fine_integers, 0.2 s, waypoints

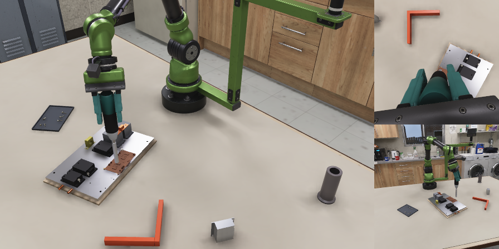R 418 189 220, 19 30 -94, 84 -54 0, 38. Camera 781 890 757, -54 -60 -59, -74 67 0
41846,18905,22005,-25716,-14101,-4726,3838

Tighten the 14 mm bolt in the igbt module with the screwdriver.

41827,18847,22124,-25718,-14101,-4715,142
